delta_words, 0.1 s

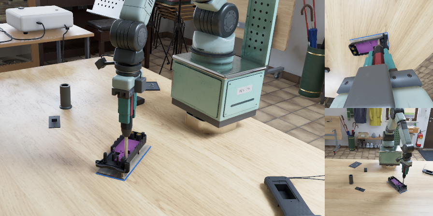R -68 470 997, 1 100 0, -33 0 -94, 30. Camera 1405, 2 40 91, 100 -6 0

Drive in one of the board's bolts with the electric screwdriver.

R right 1 near 1 tipaway 0 close 29
